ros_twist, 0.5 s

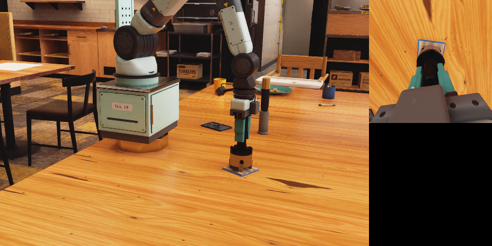R 402 -93 112, 0 0 -100, -14 -99 0, 31. Camera 705 -1314 498, -36 89 -27, 93 38 1

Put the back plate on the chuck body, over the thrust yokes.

twist: {linear: {x: 0.000, y: -0.001, z: 0.002}, angular: {x: 0.00, y: 0.00, z: 0.47}}
gripper: {position: 0.000}
